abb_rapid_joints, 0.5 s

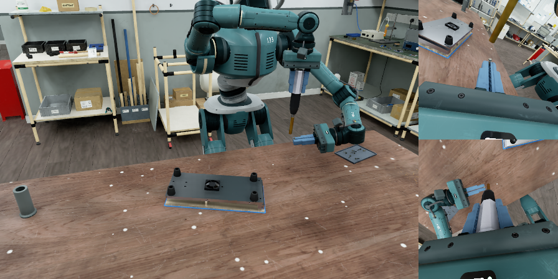R joints 123 9 -104 84 -58 86 90, 433 15 330, 0 0 -100, -35 -94 0, 29. L joints 42 35 -55 78 -46 76 -79, 428 48 126, -33 -93 -17, -93 28 23, 2. Torso joints 368. Base. Camera 1293 -551 656, -85 26 -47, 29 96 1
T_ROB_R: MoveAbsJ [122.5,9.4,-103.7,84.3,-57.6,86.5,90.3], vmax, fine, tool0;
T_ROB_R: g_MoveTo 29.2;
T_ROB_L: MoveAbsJ [42.5,34.6,-54.8,78.4,-46.4,75.6,-78.7], vmax, fine, tool0;
T_ROB_L: g_MoveTo 2.0;
Set_torso [368.3];
Set_base [0.0,0.0,0.0];

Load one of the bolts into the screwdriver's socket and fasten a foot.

T_ROB_R: MoveAbsJ [122.6,9.4,-103.6,84.3,-57.5,86.6,90.3], vmax, fine, tool0;
T_ROB_R: g_MoveTo 0.2;
T_ROB_L: MoveAbsJ [40.4,28.9,-51.6,74.4,-45.5,77.5,-93.1], vmax, fine, tool0;
T_ROB_L: g_MoveTo 4.3;
